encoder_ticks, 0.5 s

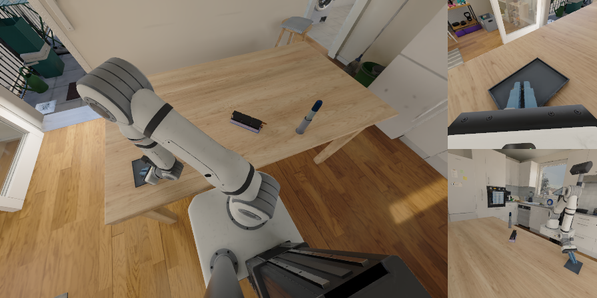R joints -46 46 138 -11 -61 -1, 386 388 780, 45 70 -55, 84 -54 0, 6. Torso joints 456. Base. Camera -13 126 1472, 48 -18 -86, -35 -94 0
1527,2576,3622,1926,1352,2040,6,456,0,0,2048

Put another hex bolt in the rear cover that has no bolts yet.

1534,2553,3629,1918,1369,2043,5,457,0,0,2048
